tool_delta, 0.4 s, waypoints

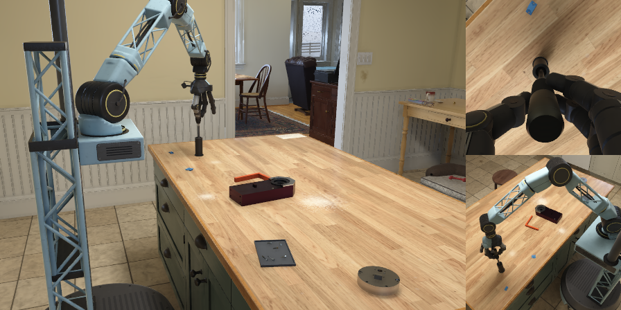R -164 381 2178, -2 100 5, 39 -4 92, 16, tips 0 -23 175, 30 12 177, 0 17 178, -30 95 176. Camera 1362, 0 26 96, 100 0 0

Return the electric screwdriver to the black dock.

R497497554500500501485t500520492i500485493m500483493r500500500
